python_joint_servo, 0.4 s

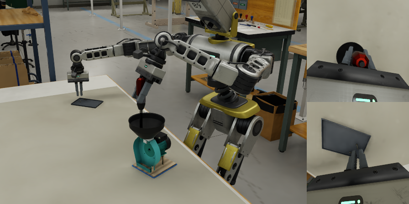R joints 53 71 -52 46 80 -84 91, 388 -652 51, -1 0 -100, 87 -49 0, 9. L joints 92 23 -68 84 69 -92 42, 574 73 292, 47 -12 -88, -26 -97 0, 30. Torso joints 354. Base. Camera 1278 920 724, -62 -68 -38, -74 67 1
right.servo_j([0.928, 1.242, -0.906, 0.807, 1.395, -1.472, 1.586])
right.gripper.move(0.009)
left.servo_j([1.605, 0.402, -1.190, 1.464, 1.204, -1.603, 0.730])
left.gripper.move(0.030)
torso.move(0.354)
base.move(0.000, 0.000, 0.000)

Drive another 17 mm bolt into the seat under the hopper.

right.servo_j([0.928, 1.243, -0.906, 0.808, 1.396, -1.471, 1.586])
left.servo_j([1.599, 0.403, -1.192, 1.467, 1.200, -1.599, 0.731])
left.gripper.move(0.000)
